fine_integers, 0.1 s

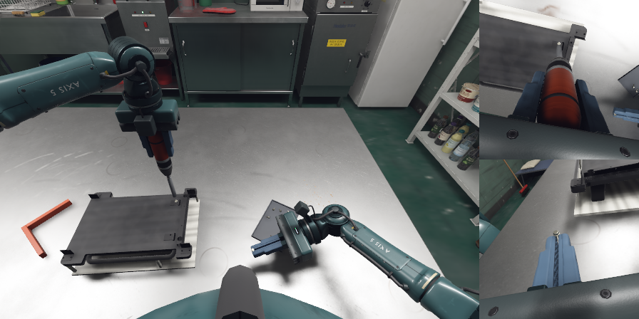R 363 -42 833, -25 93 -26, 97 26 0, 2. L 512 185 1029, 0 0 -100, 5 -100 0, 34. Base. Head 0 44. Camera 112 0 1386, 72 0 -69, 0 -100 0
36265,-4190,83340,-11775,-15338,-9030,199,51151,18476,102897,-31368,-782,37,3419,0,0,0,11,7668

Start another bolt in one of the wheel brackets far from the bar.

36240,-4199,83344,-11748,-15327,-9048,424,50020,17100,105170,-31380,-600,30,2420,1,18,1,13,7663
